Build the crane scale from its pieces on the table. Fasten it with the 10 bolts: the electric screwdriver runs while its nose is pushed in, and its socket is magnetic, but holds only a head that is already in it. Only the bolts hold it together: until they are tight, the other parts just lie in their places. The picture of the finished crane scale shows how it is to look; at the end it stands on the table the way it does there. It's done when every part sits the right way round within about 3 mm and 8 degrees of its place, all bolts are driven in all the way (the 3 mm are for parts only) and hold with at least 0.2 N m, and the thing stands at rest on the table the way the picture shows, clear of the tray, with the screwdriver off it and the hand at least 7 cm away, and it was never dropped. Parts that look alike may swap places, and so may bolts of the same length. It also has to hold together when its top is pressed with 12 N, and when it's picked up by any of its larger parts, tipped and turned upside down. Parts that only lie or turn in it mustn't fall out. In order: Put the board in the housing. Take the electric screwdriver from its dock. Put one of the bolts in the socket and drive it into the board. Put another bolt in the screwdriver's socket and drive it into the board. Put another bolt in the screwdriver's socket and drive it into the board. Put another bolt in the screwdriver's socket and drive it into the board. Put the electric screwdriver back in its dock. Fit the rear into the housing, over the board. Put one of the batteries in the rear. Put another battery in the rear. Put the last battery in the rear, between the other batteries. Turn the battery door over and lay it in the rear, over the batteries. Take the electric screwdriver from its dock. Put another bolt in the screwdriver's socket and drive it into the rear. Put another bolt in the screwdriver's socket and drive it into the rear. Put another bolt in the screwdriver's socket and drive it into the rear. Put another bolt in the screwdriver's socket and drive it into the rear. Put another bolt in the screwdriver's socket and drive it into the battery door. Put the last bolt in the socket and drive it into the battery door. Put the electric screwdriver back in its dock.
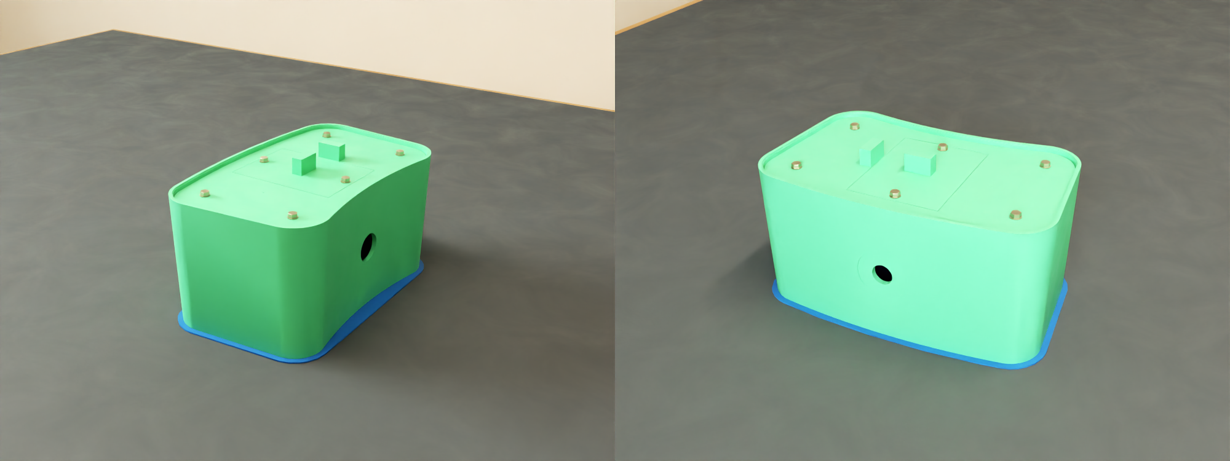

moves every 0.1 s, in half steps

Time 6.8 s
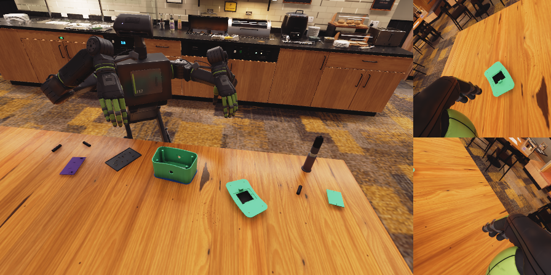C536 R429591416500600500542500409096t515488623i521606624m504606625r487607622l472604602e358587451 L521606459500600500458500591096t515512623i521394624m504394625r487393622l472396602e536608533

R499498502 L499498502
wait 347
B500500496
B499499488
B498498476
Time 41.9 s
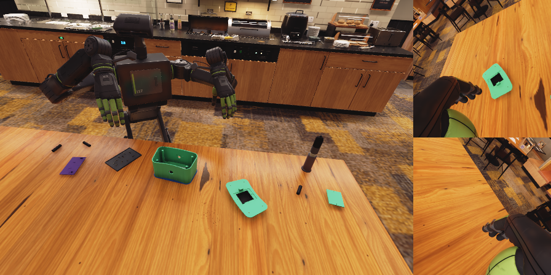C536 R426591416500600500539500408096t515488623i521606624m504606625r487607622l472604602e356587452 L519606456500600500460500592096t515512623i521394624m504394625r487393622l472396602e535608531

B497498465
B497497455
B496497446
B495496438
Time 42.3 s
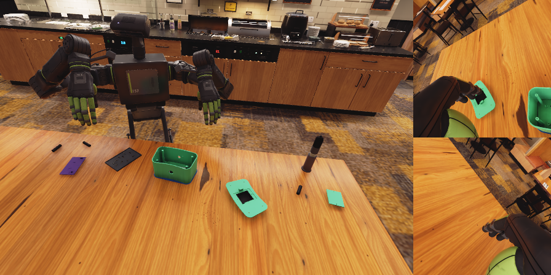C536 R402591417500600500525500403096t515488623i521606624m504606625r487607622l472604602e341587462 L500606443500600500474500597096t515512623i521394624m504394625r487393622l472396602e528608516

B495496432
B495496428
B495495425
B494495423
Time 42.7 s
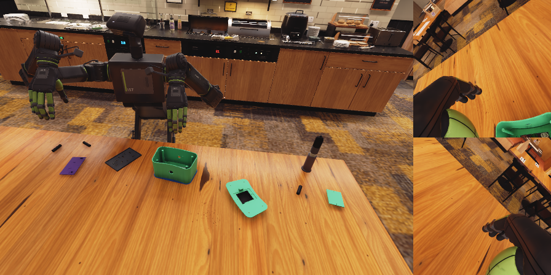C536 R368591425500600500503500400096t515488623i521606624m504606625r487607622l472604602e318587482 L469606428500600500496500600096t515512623i521394624m504394625r487393622l472396602e513608493

B494495423
B494495426
B495496430
B495496435
